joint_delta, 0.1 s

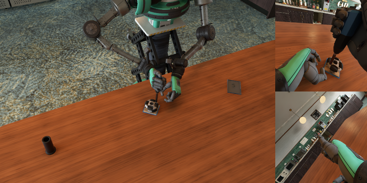R joints 13 69 -51 119 113 55 30, 501 -242 971, 79 61 5, 60 -79 10, 0, tips 65 95 80, 22 46 78, 5 44 76, -11 41 74, -29 52 77. L joints 37 0 -67 77 7 -38 86, 458 -246 810, -4 -71 -71, -100 6 0, 13, tips 18 -27 106, 18 -67 108, 6 -44 74, -10 -40 66, -21 -39 60. Torso joints 279. Base. Camera 1253 -804 1810, -63 32 -70, 44 90 2

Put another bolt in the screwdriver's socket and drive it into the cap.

R499494498493491501510500t499501500i500500498m500501497r500501497l500500500 L501499500499501500499500t500500500i500500500m500500499r500500500l500500500 B500500500
